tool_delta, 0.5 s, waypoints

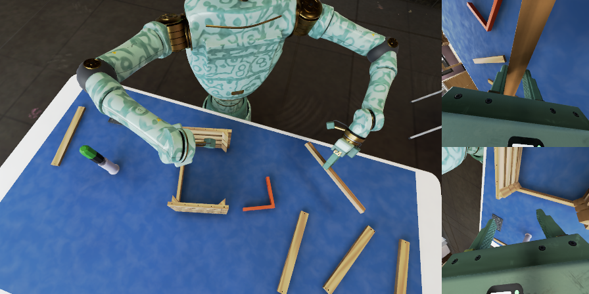R -119 618 275, -13 90 41, 29 43 -85, 80. L 429 762 260, -34 81 -48, 71 56 43, 30. Base. Camera 910, 2 92 40, 100 -2 0

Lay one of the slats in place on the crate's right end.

R535504493523518531491 L572408471543510500490 B500500500
